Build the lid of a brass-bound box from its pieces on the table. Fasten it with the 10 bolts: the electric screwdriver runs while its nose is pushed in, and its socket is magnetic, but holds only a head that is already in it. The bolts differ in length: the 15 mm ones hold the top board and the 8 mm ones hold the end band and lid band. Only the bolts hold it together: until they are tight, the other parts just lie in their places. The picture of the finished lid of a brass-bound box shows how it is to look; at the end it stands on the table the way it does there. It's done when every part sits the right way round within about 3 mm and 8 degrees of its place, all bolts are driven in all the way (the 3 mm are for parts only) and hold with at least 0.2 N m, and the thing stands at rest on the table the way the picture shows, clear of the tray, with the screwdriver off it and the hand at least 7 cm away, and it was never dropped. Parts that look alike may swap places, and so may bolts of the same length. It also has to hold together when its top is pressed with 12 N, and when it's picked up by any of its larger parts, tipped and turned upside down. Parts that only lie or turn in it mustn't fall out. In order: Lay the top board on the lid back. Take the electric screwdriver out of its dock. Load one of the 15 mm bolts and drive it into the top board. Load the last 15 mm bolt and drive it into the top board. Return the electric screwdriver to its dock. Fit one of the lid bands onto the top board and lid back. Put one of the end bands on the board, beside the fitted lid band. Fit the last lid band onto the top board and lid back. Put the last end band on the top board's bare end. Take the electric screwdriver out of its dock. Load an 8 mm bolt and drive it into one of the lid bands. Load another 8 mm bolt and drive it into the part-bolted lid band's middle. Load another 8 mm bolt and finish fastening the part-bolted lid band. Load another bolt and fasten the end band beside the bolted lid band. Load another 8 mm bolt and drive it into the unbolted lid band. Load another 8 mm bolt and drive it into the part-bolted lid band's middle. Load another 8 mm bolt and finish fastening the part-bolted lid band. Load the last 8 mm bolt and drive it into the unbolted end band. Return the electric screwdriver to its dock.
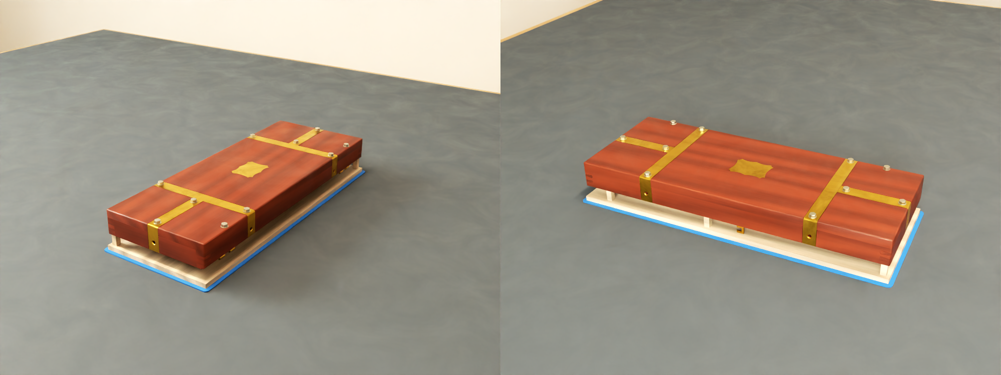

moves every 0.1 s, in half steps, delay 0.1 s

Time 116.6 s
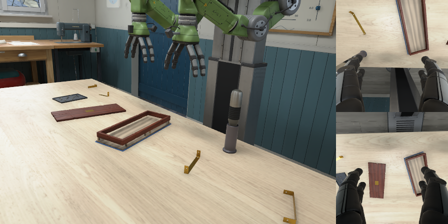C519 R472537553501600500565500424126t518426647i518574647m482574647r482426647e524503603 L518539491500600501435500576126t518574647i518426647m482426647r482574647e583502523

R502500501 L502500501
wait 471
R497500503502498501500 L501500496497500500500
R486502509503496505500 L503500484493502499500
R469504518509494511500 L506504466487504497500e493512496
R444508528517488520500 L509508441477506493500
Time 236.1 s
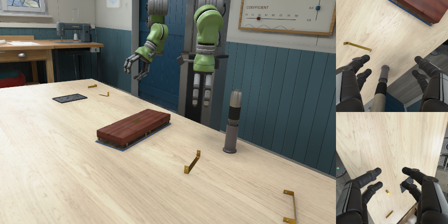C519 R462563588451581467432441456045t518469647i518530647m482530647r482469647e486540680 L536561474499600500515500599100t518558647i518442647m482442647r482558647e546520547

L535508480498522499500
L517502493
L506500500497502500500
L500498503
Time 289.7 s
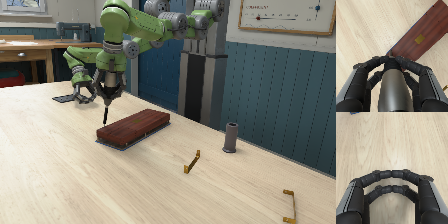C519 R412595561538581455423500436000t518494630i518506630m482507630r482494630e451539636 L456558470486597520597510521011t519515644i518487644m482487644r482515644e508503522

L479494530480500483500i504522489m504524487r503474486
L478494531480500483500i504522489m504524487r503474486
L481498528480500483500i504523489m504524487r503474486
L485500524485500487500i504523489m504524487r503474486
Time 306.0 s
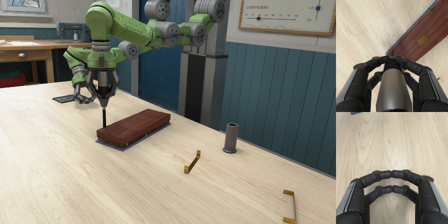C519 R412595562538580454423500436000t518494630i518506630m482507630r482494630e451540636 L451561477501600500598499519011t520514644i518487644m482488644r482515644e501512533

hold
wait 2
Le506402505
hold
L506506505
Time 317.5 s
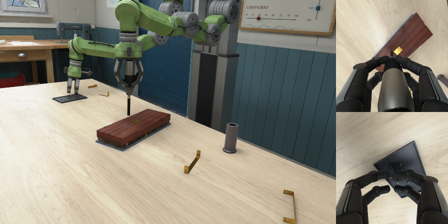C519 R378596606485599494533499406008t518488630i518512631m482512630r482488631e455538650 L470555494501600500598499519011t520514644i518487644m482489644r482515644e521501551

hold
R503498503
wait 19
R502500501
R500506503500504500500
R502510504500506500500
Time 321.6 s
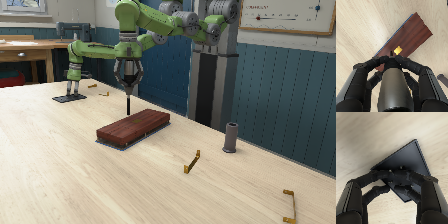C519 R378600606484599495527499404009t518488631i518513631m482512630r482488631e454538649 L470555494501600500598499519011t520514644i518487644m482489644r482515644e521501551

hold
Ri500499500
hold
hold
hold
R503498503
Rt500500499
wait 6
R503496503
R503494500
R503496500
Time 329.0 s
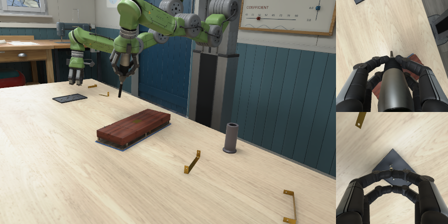C519 R386584604496599486503486401000t518493631i518506631m482506631r482493630e455535651 L460548520482593533593505537011t520514644i518487644m482489644r482515644e523502554

R571480485481554457500 L476498583535484517500
R576498486484556452500 L473500583537484516500e514538523
R573508483485556450500 L472504581534484516500
R568524482489552451500 L474518578532484515500
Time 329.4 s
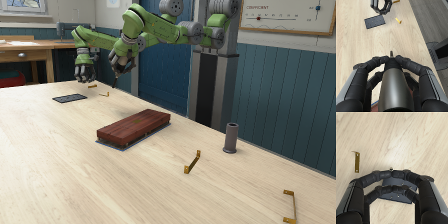C519 R401580600517594470458480411000t518493630i518506631m482506631r482493630e458532654 L454548537466579551587505549011t520514644i518487644m482489644r482515644e527510560

R563542486492544454500e508520512 L477534575532486515500
R552556489494538458500 L479548570529486515500
R540558490496530468500 L480560562528488514500
R528540492497518479500 L483562554524490512500
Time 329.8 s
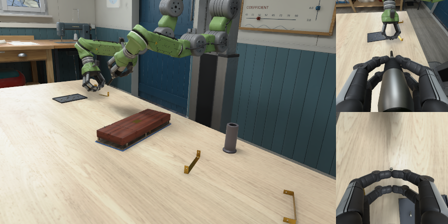C519 R414591596535584458428495431000t518493630i518506630m482506631r482493630e461535657 L448557553453562562581502559011t520514644i518487644m482489644r482515644e532523567

R518526497498510487500 L486556544519490509500
L492540530512494505500
L497522519506496505500
L501506508503498503500
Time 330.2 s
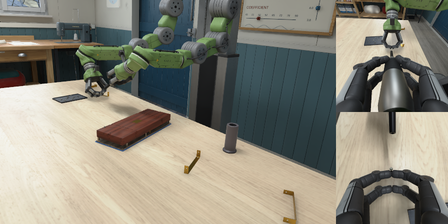C519 R416595595538580454424500436000t518493630i518506630m482506631r482493630e462537658 L445567561447552567577499563011t520514644i518487644m482489644r482515644e535532572

hold
hold
hold
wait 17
L500496503497500500500
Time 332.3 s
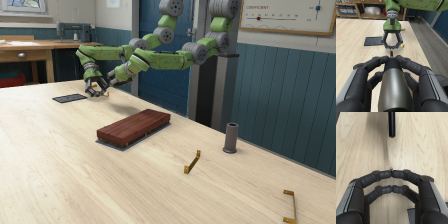C519 R416595595538580454424499435000t518493630i518506630m482506631r482493630e462537658 L445568562446551567577498564011t520514644i518487644m482489644r482515644e535533572

L496496507492504503500
L491494516485510505500
L485492524476516506500
L481492528471518506500
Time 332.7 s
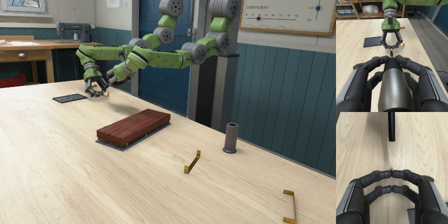C519 R416595595538580454424499435000t518493630i518506630m482506631r482493630e462537658 L443568564448555565580505560011t520514644i518487644m482489644r482515644e535533573

L481494531472518508500
L482496530475516507500
R504498501 L485502524483510504500
L489508519
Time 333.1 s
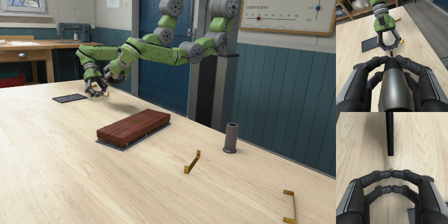C519 R416595596538580454424499435000t518493630i518506630m482506631r482493630e462537658 L439568570453565560586520547011t520514644i518487644m482489644r482515644e531533577

L494510513499500502500
L498506509
R502496501 L498502506
hold
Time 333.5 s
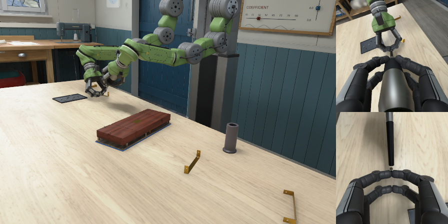C519 R417595596538580454424499435000t518493630i518506630m482506631r482493630e462537658 L437571573453565559586521546010t520514644i518487644m482489644r482515644e530534578

hold
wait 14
L503498503
hold
L502496504
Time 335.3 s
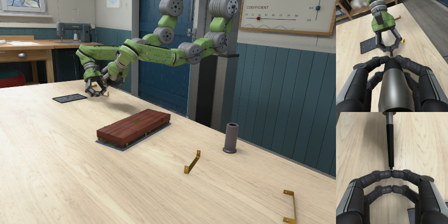C519 R416595596538580454424499435000t518493630i518506630m482506631r482493630e462537658 L436571573453565559586521546010t520514644i518487644m482489644r482515644e530534579

L502496504
L500498503
L502498501
L502498501501498498500
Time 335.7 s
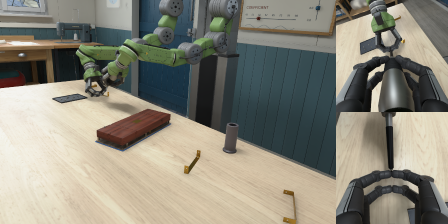C519 R416595596538580454424499435000t518493630i518506630m482506631r482493630e462537658 L436571574452565559586521546010t520514644i518487644m482489644r482515644e530534579

L503498503504496495500
L502498501505494494500
L503498500504494495500
L503498500500500500500
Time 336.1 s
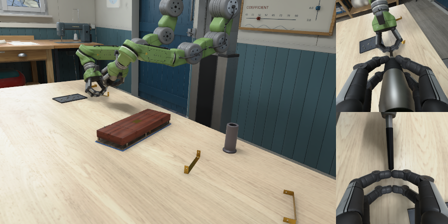C519 R416595596538580454424499435000t518493630i518506630m482506631r482493630e462537658 L436571574453565559585517549010t520514644i518487644m482489644r482515644e530534579

L503498500492510509500
L503496503487516515500
L503498503490514512500
L503498503495506506500
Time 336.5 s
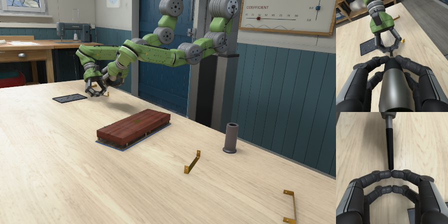C519 R416595596538580454424499435000t518493631i518506631m482506631r482493630e462537658 L436572574452565559587526542010t520514644i518487643m482489644r482515644e530535579

L502498501503496497500
L502498501508488491500
L502496501507492492500
R503500500
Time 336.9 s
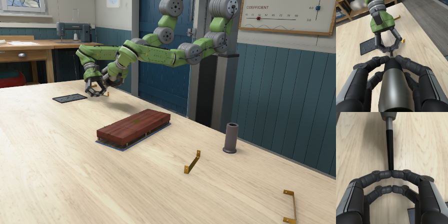C519 R416595596538580454424499435000t518493631i518506631m482506631r482493630e462537658 L436572574452565559586522546010t520514644i518487643m482489644r482515644e530535579

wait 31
Rt500501499i500499499m500500499r500501499
Rt500499500i500501500m500502500r500499500
Rt500495500i500506500m500506500r500495500
hold
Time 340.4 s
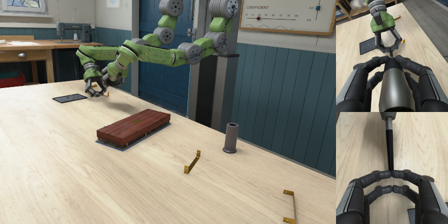C519 R416595596538580454424499435000t518493630i518507631m482507631r482493630e462537658 L436572574453565559586522546010t520514644i518487644m482489644r482515644e530534579

hold
hold
L504496498
L505496497
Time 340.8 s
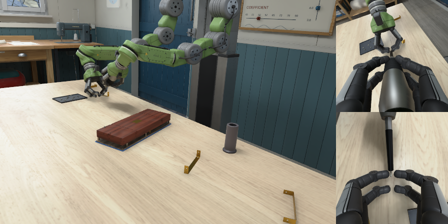C519 R416595596538580454424499435008t518488631i518512631m482512631r482489631e462537658 L436572574453565559586522545010t520514644i518487643m482489644r482515644e530534579

L508492494
L511486491
L513480488
L517478486
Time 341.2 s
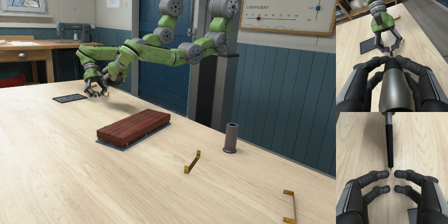C519 R416595596538580454424499435008t518488630i518512631m482512631r482488631e462537658 L437571573453565559586522545010t520514644i518487643m482489644r482515644e531534579

L516480488
L514486491
L508488494
hold
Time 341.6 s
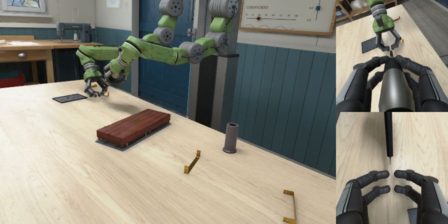C519 R416595596538580454424499435008t518488630i518512631m482512631r482488631e462537658 L439567570452565559586522546010t520514644i518487643m482489644r482515644e532533578

hold
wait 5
L503498500
hold
R503500500e495486496 Le498490499
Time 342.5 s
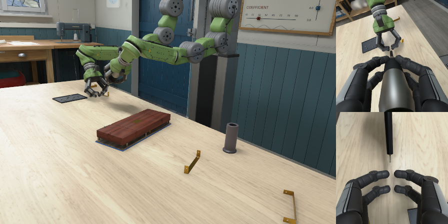C519 R416595596538580454424499435008t518488630i518512631m482512631r482488631e462537658 L440567570453565559586522545010t520514644i518487643m482489644r482515644e532533577

Re495476496 Le498480499
R502498501e493470496 L503498503500498500500e498476499
Re493472496 Le498476499
R503498503e493472496 Le497474497
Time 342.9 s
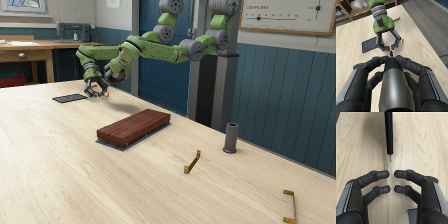C519 R416596595538580454424500435008t518488630i518512631m482512631r482488631e461533658 L440567570452565559586521546010t520514644i518487643m482489644r482515644e532530578

Re495476496 L503496500e497470497
R502494501 L501492498
Re495482496 Le495476496
hold
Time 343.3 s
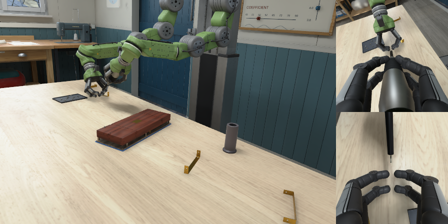C519 R416595595538580454424499435008t518488630i518512631m482512631r482488631e461528657 L439567570452565559586522546010t520514644i518487643m482489644r482515644e532525578

hold
L504498501
R503496500
hold
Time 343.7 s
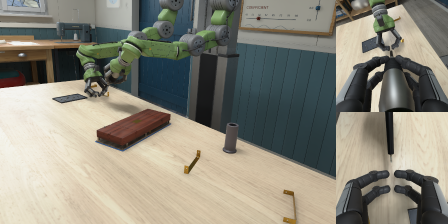C519 R416595596538580454424499435008t518488630i518512631m482512631r482488631e461527657 L440567570452565559586521546010t520514644i518487643m482489644r482515644e532525578

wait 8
L507494495498500499500
L516492488495500496500
L531488474492500493500
L545484460489502491500
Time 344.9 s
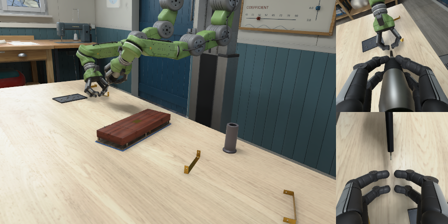C519 R416595596538580454424499435008t518488630i518512631m482512631r482488631e461527657 L441566569453567558586521546010t520514644i518487643m482489644r482515644e533524578

L556478445486502488500
L563476436483500486500
L569474433482500484500
L572472432480502483500
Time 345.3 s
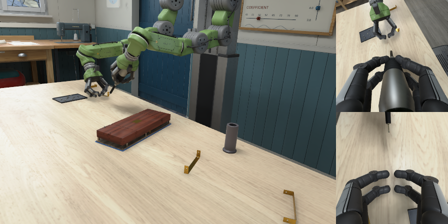C519 R417595596538580454424499435008t518488630i518512631m482512631r482488631e461527657 L452563557459576551588518544010t520514644i518487643m482489644r482515644e536521576

L569472433482502481500
L568474434483502483500
L566474433482502484500
L566474436480500483500
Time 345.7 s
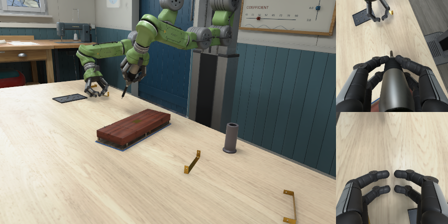C519 R417595596538580454424499435008t518488630i518512631m482512631r482488631e461527657 L467558542469586540590514541010t520514644i518487643m482489644r482515644e539515572

L566474439480500483500
L566476439482500484500
L557482446483502486500
L546492456488502487500
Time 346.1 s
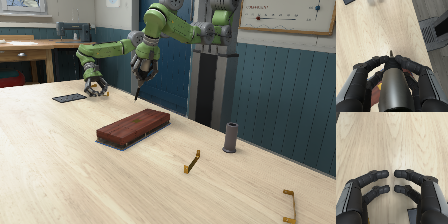C519 R417595595538580454424499435008t518488630i518512631m482512631r482488631e461527657 L481554528479594528591509540010t520514644i518487644m482489644r482515644e541510569

L529504472492500491500
L516514488495500496500
L505514497
L503510500
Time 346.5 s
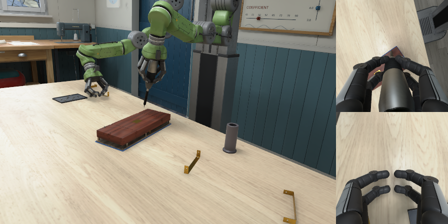C519 R417595595538580454424499435008t518488630i518512631m482512631r482488631e461527657 L488555521485596522592505539010t520514644i518487644m482489644r482515644e542510568

hold
hold
L500496503
hold
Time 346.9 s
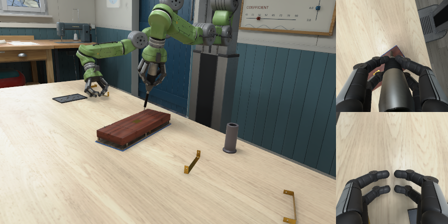C519 R417595595538580454424499435008t518488630i518512631m482512631r482488631e461527657 L488557521485596522592505538010t520514644i518487644m482489644r482515644e542511568

hold
hold
R502498501
hold
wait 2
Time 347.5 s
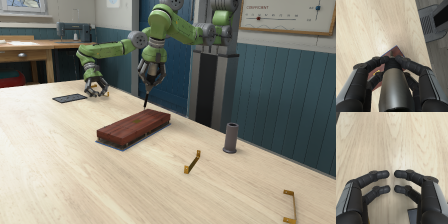C519 R417595595538580454424499435008t518488630i518512631m482512631r482488631e461527657 L488557521485596522592506538010t520514644i518487644m482489644r482515644e542511568

hold
hold
hold
hold
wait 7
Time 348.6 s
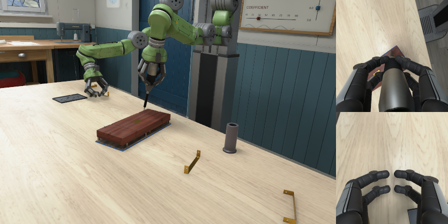C519 R417595595538580454424499435008t518488630i518512631m482512631r482488631e461527657 L488557521485596522592506538010t520514644i518487644m482489644r482515644e542511568

hold
hold
hold
hold
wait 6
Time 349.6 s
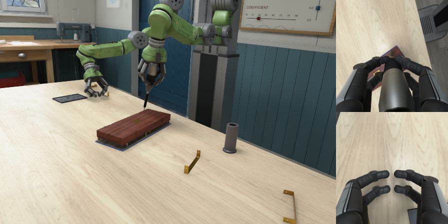C519 R417595595538580454424499435008t518488630i518512631m482512631r482488631e461527657 L488557521485596522592506538010t520514644i518487644m482489644r482515644e542511568

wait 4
L502496501
hold
L499498502
L499500502
L502500501
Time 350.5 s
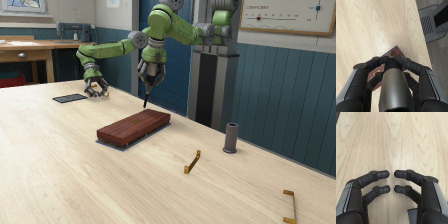C519 R417595595538580454424499435008t518488630i518512631m482512631r482488631e461527657 L487558521485596522592506538010t520514644i518487644m482489644r482515644e542511567

L503500503
L503500503
L503500500
L504500498
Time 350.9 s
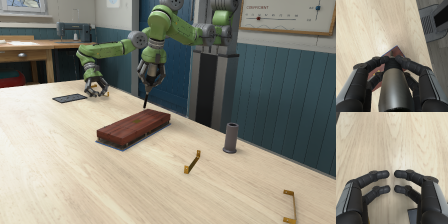C519 R417595595538580454424499435008t518488630i518512631m482512631r482488631e461527657 L487558521485596522592506538010t520514644i518487643m482489644r482515644e542512568

hold
L500496506495500496500
L493490515488500490500
L483490525483500486500
